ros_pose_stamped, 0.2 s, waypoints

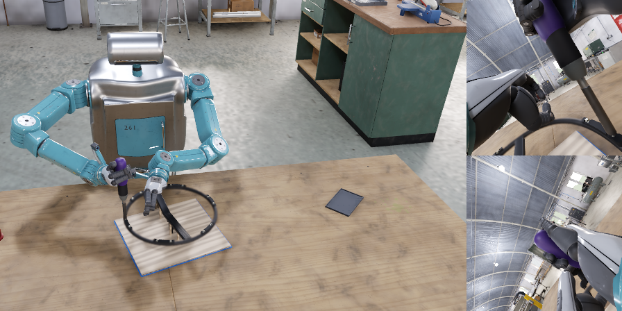R 686 -49 298, 24 89 40, 95 -29 7, 0, tips 67 95 78, 21 31 75, 5 27 63. L 745 -37 153, 65 -30 -70, -74 0 -68, 4, tips 18 -33 106, 18 -61 108, 6 -44 74. Base. Camera 1920 -114 1093, -82 24 -52, 25 97 5
right_pose: {position: {x: 0.6855, y: -0.0487, z: 0.2982}, orientation: {x: -0.422, y: -0.350, z: -0.684, w: 0.482}}
right_gripper: {position: 0.0000}
right_thumb: {thumb_x: 0.0666, thumb_y: 0.0953, thumb_z: 0.0781}
right_index: {index_x: 0.0212, index_y: 0.0307, index_z: 0.0750}
right_middle: {middle_x: 0.0050, middle_y: 0.0274, middle_z: 0.0629}
left_pose: {position: {x: 0.7448, y: -0.0374, z: 0.1530}, orientation: {x: -0.612, y: 0.691, z: -0.352, w: 0.156}}
left_gripper: {position: 0.0039}
left_thumb: {thumb_x: 0.0176, thumb_y: -0.0331, thumb_z: 0.1063}
left_index: {index_x: 0.0180, index_y: -0.0606, index_z: 0.1075}
left_middle: {middle_x: 0.0063, middle_y: -0.0435, middle_z: 0.0741}
base: {forward: 0.0000, left: 0.0000, turn_left: 0.000}

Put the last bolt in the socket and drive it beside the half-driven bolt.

right_pose: {position: {x: 0.6860, y: -0.0468, z: 0.2982}, orientation: {x: -0.422, y: -0.351, z: -0.683, w: 0.481}}
right_thumb: {thumb_x: 0.0642, thumb_y: 0.0953, thumb_z: 0.0801}
right_index: {index_x: 0.0217, index_y: 0.0308, index_z: 0.0657}
right_middle: {middle_x: 0.0057, middle_y: 0.0328, middle_z: 0.0572}
left_pose: {position: {x: 0.7449, y: -0.0379, z: 0.1531}, orientation: {x: -0.612, y: 0.691, z: -0.352, w: 0.156}}
left_gripper: {position: 0.0041}
left_thumb: {thumb_x: 0.0171, thumb_y: -0.0330, thumb_z: 0.1063}
left_index: {index_x: 0.0188, index_y: -0.0610, index_z: 0.1076}
left_middle: {middle_x: 0.0063, middle_y: -0.0436, middle_z: 0.0738}
base: {forward: 0.0002, left: 0.0006, turn_left: 0.000}
